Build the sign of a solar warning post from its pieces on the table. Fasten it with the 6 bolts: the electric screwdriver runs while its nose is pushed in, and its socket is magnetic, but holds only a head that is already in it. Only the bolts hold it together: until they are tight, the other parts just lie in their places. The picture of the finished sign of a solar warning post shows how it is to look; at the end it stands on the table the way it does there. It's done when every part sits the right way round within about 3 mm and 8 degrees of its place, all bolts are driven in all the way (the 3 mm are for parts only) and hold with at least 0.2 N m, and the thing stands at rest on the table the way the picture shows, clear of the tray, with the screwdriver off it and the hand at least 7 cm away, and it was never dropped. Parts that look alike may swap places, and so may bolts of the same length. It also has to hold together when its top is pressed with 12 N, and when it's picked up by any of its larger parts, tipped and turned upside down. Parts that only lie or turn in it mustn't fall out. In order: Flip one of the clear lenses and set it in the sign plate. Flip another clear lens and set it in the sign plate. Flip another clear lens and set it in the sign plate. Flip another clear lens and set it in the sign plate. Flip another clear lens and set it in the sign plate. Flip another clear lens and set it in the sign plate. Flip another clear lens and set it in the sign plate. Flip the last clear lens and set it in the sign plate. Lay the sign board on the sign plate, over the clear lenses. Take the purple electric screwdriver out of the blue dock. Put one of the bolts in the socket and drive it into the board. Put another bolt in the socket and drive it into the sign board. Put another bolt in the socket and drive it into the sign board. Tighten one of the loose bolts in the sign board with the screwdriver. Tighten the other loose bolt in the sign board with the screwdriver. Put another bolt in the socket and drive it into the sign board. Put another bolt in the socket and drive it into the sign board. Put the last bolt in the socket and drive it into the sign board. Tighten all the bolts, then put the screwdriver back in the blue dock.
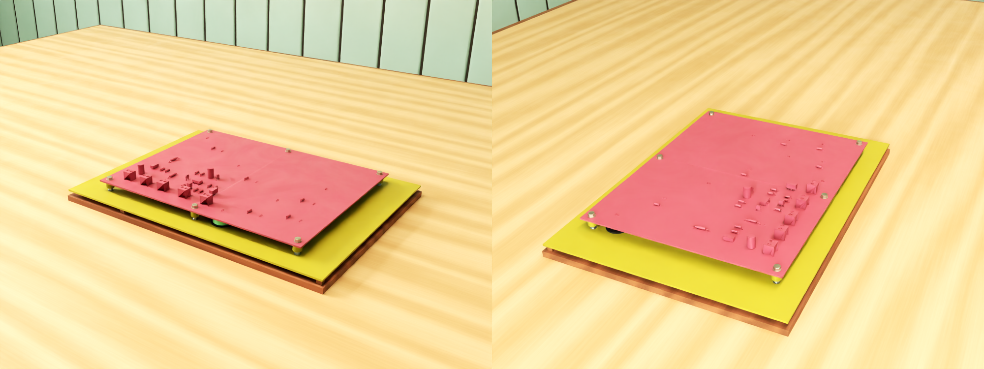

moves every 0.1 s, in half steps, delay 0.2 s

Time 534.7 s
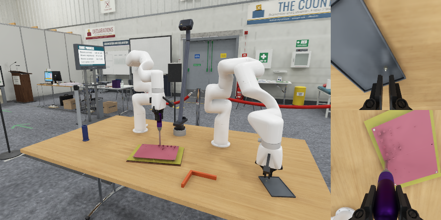C513 R490585554503600500449501414031e450497650 L619630462509599515415500553010e593507536

R502498498
hold
R502500500
hold
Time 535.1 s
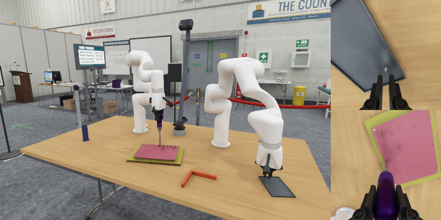C513 R490585554502600500449502414031e450497650 L619630462509599515415500553010e593507536

R502500502
R502500502
hold
R500500502
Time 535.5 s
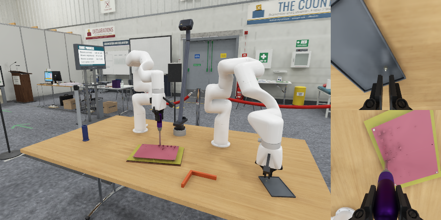C513 R490586554502600500449501414031e450497650 L619630462509599515415500553010e593507536

hold
hold
hold
R498498500
